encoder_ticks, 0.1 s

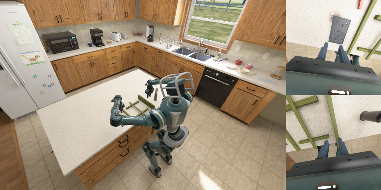R joints 88 36 -84 103 89 -95 66, 449 -129 178, 0 0 -100, 2 -100 0, 30. L joints 110 58 -114 102 99 -81 42, 459 306 171, 0 0 -100, 2 -100 0, 34. Torso joints 354. Base. Camera -353 779 1183, 55 -55 -63, -68 -73 4
3048,2460,1088,3221,3064,970,2796,30,3295,2711,755,3203,3171,1121,2522,34,354,0,0,2048

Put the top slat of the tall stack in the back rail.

2997,2477,1061,3228,3012,1018,2785,30,3294,2711,754,3203,3170,1122,2522,34,354,0,0,2048
